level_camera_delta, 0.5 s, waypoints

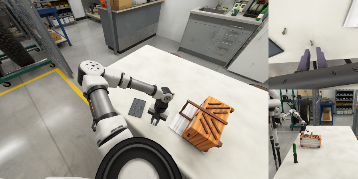R 126 628 264, -15 95 -27, 87 0 -49, 18. Base. Head 5 49. Camera 663, 0 76 65, 100 0 0

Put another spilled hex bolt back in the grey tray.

R500521500500499500496 B500500500
